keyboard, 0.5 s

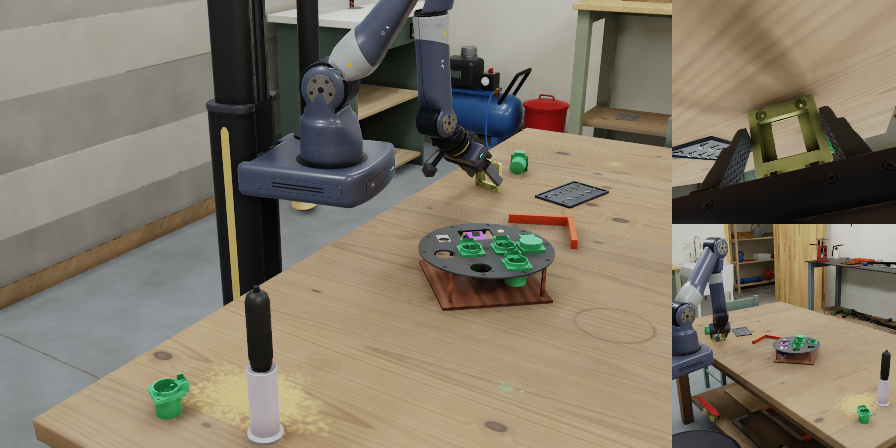R 332 615 1802, 57 71 42, -60 0 80, 72. Base. Camera 652, -1 38 93, 100 2 0

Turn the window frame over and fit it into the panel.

> a5 r18 s20 k5 e4 j3 x10
